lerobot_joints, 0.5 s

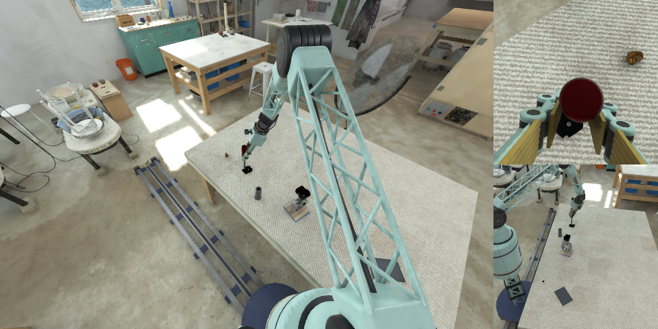R joints -18 65 85 44 35 -121, 838 407 150, -8 38 -92, 98 20 0, 34. Torso joints 349. Base. Head 12 50. Camera 56 226 1014, 63 13 -77, 21 -98 0
{"j1.pos": -18.4, "j2.pos": 65.2, "j3.pos": 85.3, "j4.pos": 43.5, "j5.pos": 34.6, "j6.pos": -120.5, "grip.pos": 20, "t1.pos": 349.3, "forward.pos": 0.0, "left.pos": 0.0, "turn_left.pos": 0.0, "pan.pos": 12.0, "tilt.pos": 50.1}

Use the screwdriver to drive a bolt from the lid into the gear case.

{"j1.pos": -18.4, "j2.pos": 65.3, "j3.pos": 85.2, "j4.pos": 43.6, "j5.pos": 34.6, "j6.pos": -120.6, "grip.pos": 11, "t1.pos": 349.4, "forward.pos": 0.0, "left.pos": 0.0, "turn_left.pos": 0.0, "pan.pos": 12.0, "tilt.pos": 50.1}
